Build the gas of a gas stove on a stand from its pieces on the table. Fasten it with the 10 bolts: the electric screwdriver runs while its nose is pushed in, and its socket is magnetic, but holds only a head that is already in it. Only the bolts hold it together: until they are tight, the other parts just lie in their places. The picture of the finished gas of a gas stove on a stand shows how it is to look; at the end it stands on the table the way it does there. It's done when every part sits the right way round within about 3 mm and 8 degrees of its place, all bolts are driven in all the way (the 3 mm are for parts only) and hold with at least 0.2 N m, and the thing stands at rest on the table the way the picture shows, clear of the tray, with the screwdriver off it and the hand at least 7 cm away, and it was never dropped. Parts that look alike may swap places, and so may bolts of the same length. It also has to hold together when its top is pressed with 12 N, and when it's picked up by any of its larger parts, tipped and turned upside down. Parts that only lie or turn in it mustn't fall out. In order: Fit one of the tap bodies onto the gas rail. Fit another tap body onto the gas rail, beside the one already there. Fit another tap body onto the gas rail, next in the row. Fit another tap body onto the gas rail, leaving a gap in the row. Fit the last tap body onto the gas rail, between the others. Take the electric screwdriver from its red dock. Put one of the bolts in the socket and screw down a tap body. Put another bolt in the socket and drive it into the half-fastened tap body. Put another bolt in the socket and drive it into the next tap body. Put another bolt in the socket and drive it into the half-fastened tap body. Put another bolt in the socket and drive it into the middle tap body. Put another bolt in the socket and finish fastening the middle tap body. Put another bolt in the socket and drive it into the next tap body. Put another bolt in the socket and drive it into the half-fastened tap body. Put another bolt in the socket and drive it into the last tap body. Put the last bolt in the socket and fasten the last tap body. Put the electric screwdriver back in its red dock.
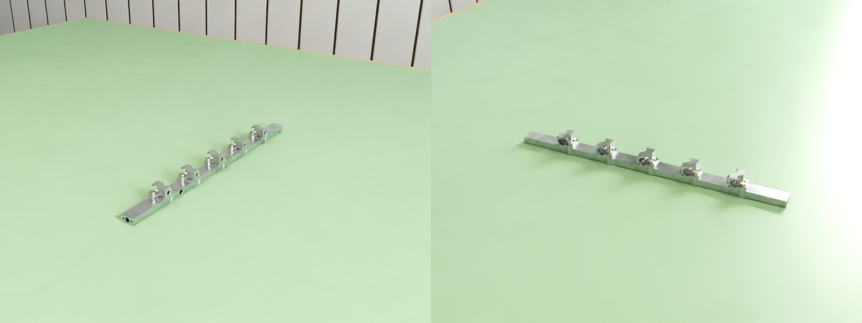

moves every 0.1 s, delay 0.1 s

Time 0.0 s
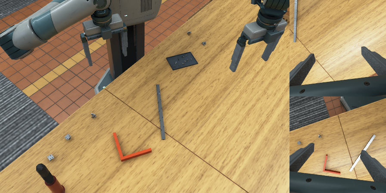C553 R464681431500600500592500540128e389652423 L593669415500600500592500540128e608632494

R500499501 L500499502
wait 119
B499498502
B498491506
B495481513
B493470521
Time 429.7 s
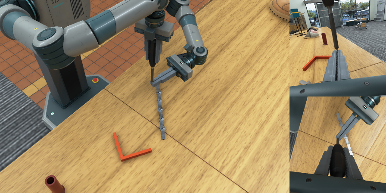C553 R508681432500600501591501457028e434630392 L508719432419510443442500582002e540698552

R500499501
hold
R499500501501501500500
R499500501500508499500
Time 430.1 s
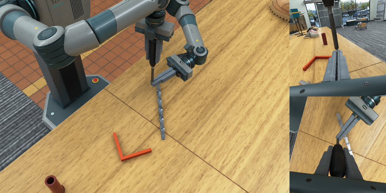C553 R508681432500600501590501457028e434630392 L508718432419510443442500582002e540698552

R499499500500516499500
R499499500500523499500
R499499500501526499500
R498499501500527499500
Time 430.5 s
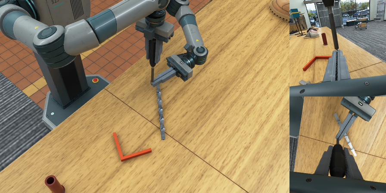C553 R508681432500600501583501444028e434630393 L508718432419510443442500582002e540698552

R498500501500527499500
R497499501500527499500
R497499500501527499500
R498499499500527499500
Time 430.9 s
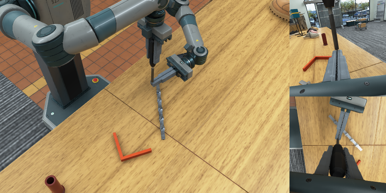C553 R508682432500600500563500423028e434629393 L508718432419510443442500582001e540698552

R499499499500527499500
R500499499500527500500
R500500500500528500500
R499500501500528499500
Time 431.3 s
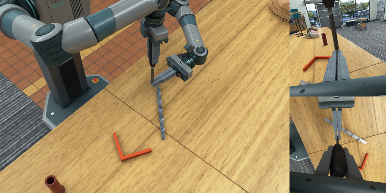C553 R508682432500600501539501408028e433628392 L508718432419510443442500582002e540698552

R498500501499528499500
R498499501499527499500
R498499500500526499500
R498499500500519499500
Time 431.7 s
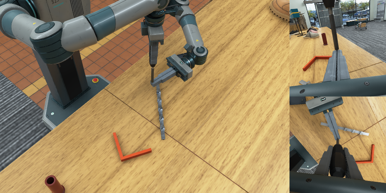C553 R508682432500600500511500401028e433626393 L508718432419510443442500582001e540698552

hold
hold
hold
hold
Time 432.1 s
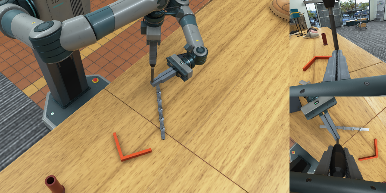C553 R508682432501600500498500400028e432625393 L508718432419510443442500582002e540698552

hold
Re507521497
hold
hold
R499500499 L498499500500500501500
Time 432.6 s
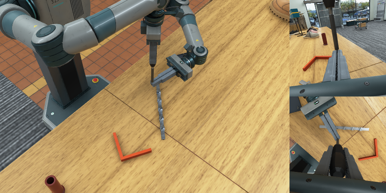C553 R508682432501600500498500400028e433628392 L508718432419511443442500582002e540698552

hold
L498498500500500500515
L498498500500500500509
hold
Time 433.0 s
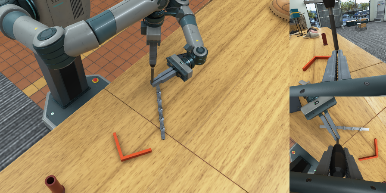C553 R508682432501600500497500400028e434630392 L508718432419510443442500582014e540698552

hold
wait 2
L499499501
L501499502
L503500504
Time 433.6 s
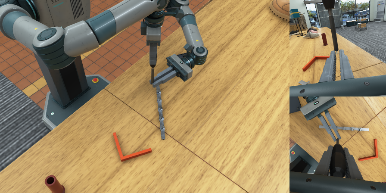C553 R508682432501600500497500400028e434630392 L508718432419510443442499582011e540698552

L507504506501500498500
L511509507503501495500
R500502499 L513518507506502491500
R501507496 L513527506509503486497
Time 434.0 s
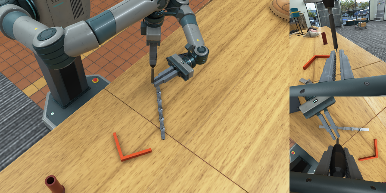C553 R508682432501600500497500400028e434630392 L509719434419512443442500582011e540698553

R504517492 L512538504512504481505
R508528487 L511544501514505477490
R512541481 L509547499514505477500
R515551477 L508545499513504480500
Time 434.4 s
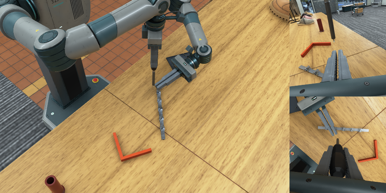C553 R509687430501600500498500400028e434633391 L514729435420530448445500584000e541693550

R516556477500500500500 L505538499510503485500e501489479
R516556479 L504531499507502489500
R513549484 L501521499
R508539489 L500514500
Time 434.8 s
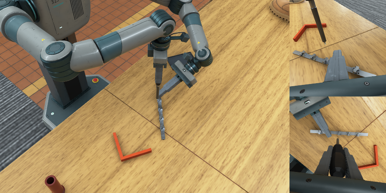C553 R514703424500600500497500400028e436643390 L516742434425550456449499586000e542689544

R504527494
R501517497500500500500
R500509499
hold
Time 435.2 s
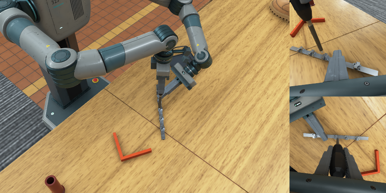C553 R517714421500600500497500400028e437650390 L516746434427553457449499586000e542689543

R499500500
hold
hold
hold
hold
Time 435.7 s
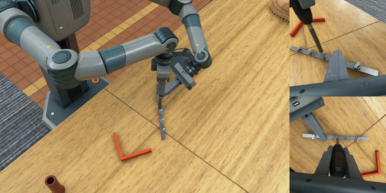C553 R517715421500600500497500400028e437650390 L516746434427553457449499586000e542689543

hold
hold
hold
hold
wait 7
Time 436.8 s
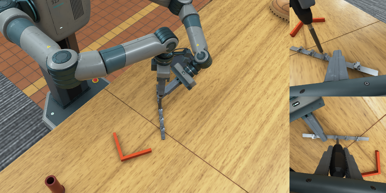C553 R517715421500600500497500400028e437650390 L516746434427553457449499586000e542689543

hold
hold
hold
hold
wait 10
